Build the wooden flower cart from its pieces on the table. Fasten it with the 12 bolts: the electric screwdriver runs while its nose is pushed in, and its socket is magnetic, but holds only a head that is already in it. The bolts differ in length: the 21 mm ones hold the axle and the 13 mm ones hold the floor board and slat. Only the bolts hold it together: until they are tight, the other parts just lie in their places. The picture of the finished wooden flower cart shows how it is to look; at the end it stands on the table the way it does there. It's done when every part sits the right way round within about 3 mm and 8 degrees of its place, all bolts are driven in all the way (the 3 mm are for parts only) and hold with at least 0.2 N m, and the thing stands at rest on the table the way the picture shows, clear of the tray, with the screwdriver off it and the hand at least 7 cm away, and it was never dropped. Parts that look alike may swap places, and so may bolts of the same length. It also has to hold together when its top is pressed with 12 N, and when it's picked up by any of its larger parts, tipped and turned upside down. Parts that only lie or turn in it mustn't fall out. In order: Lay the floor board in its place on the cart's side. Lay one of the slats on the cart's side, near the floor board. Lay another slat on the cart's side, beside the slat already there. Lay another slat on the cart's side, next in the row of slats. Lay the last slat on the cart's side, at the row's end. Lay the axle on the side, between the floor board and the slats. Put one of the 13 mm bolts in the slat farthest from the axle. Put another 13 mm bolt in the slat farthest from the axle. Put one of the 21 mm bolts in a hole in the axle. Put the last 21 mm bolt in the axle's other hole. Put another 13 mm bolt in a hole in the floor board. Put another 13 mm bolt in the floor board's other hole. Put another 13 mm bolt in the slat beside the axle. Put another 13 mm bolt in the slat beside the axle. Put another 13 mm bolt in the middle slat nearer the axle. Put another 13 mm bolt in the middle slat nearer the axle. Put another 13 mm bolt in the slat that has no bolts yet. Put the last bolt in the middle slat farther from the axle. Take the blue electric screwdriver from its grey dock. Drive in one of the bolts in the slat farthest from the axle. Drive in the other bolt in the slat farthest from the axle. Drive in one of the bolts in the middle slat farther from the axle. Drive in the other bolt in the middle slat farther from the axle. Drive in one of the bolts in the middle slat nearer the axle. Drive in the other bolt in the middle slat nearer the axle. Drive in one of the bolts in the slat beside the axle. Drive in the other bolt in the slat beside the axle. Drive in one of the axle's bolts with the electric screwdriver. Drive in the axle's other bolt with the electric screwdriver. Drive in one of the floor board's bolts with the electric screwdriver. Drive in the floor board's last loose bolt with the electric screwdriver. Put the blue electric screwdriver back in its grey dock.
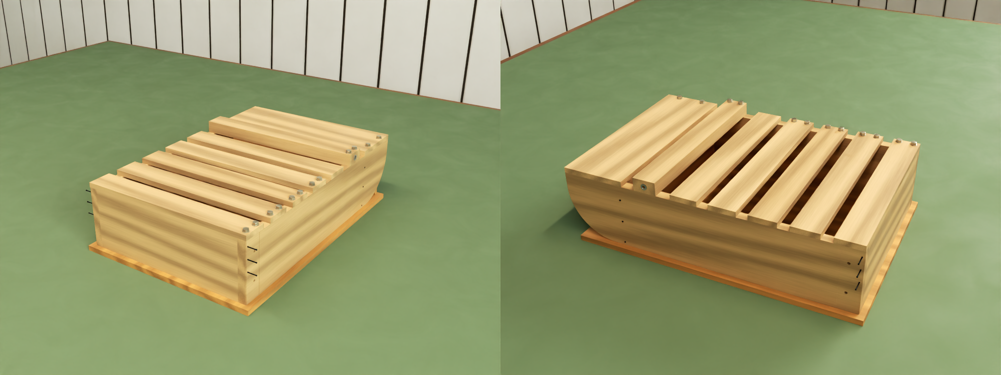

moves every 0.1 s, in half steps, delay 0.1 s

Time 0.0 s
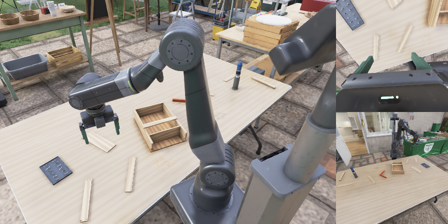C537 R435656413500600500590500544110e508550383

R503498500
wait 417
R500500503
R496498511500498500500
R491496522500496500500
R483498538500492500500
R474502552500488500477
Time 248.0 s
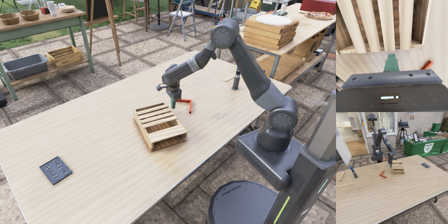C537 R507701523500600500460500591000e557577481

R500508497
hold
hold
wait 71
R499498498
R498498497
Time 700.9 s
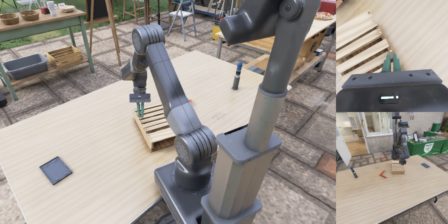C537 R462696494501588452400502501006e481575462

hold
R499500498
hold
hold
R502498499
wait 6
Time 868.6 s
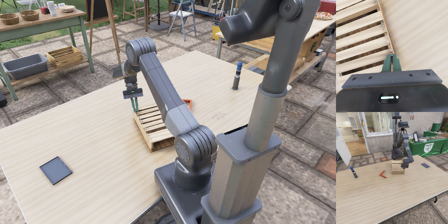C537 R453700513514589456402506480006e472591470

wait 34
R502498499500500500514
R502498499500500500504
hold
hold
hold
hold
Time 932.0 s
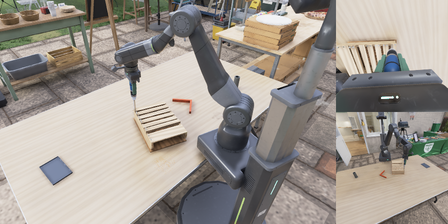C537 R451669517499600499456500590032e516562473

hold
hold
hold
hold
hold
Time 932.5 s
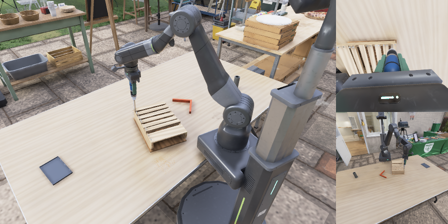C537 R451669517499600499456500590032e516562473

hold
hold
hold
hold
hold
hold
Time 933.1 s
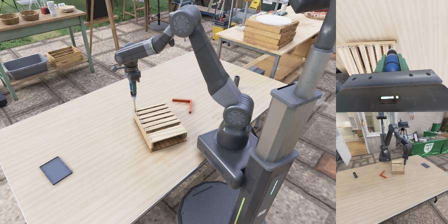C537 R451669517499600499456500590032e516562473

hold
hold
hold
hold
hold
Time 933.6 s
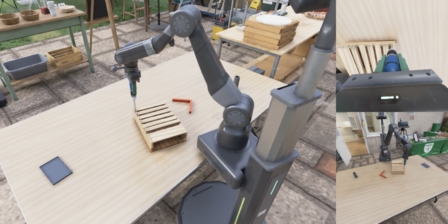C537 R451669517499600499456500590032e516562473

hold
hold
hold
hold
hold
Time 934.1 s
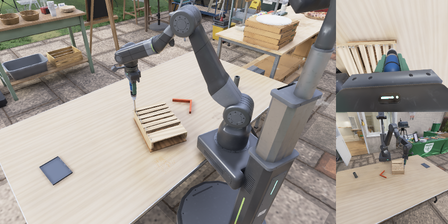C537 R451669517499600499456500590032e516562473

hold
hold
hold
hold
hold
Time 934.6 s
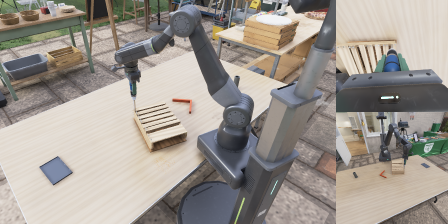C537 R451669517499600499456500590032e516562473

hold
hold
hold
hold
hold
hold
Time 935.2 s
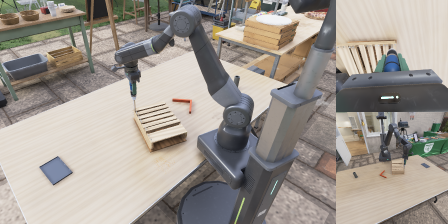C537 R451669517499600499456500590032e516562473

hold
hold
hold
hold
hold
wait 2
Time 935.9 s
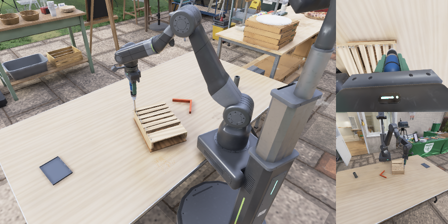C537 R451669517499600499456500590032e516562473

hold
hold
hold
hold
hold
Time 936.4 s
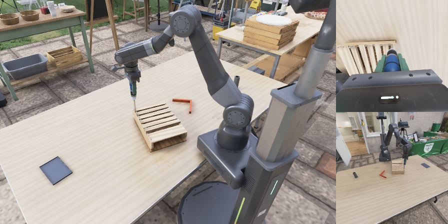C537 R451669517499600499456500590032e516562473

hold
hold
hold
hold
hold
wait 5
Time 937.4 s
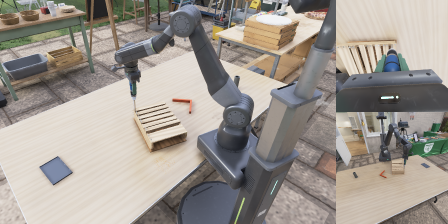C537 R451669517499600499456500590032e516562473

hold
hold
hold
hold
hold
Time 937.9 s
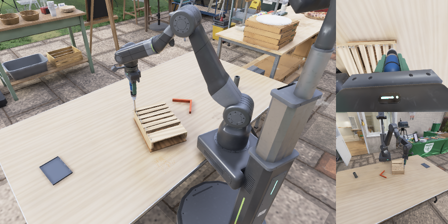C537 R451669517499600499456500590032e516562473

hold
hold
hold
hold
hold
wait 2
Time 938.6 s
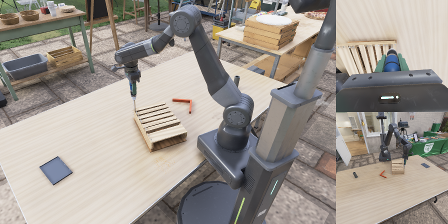C537 R451669517499600499456500590032e516562473

hold
hold
hold
hold
hold
hold
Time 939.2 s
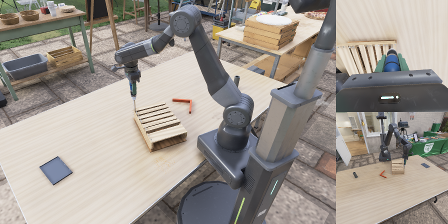C537 R451669517499600499456500590032e516562473

hold
hold
hold
hold
hold
hold
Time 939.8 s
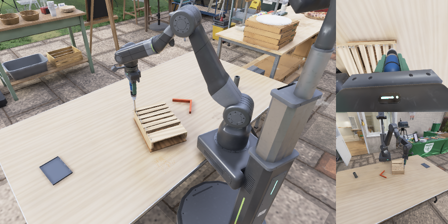C537 R451669517499600499456500590032e516562473

hold
hold
hold
hold
hold
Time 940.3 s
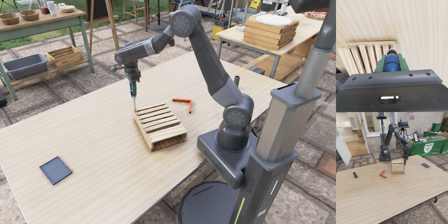C537 R451669517499600499456500590032e516562473

hold
hold
hold
hold
hold
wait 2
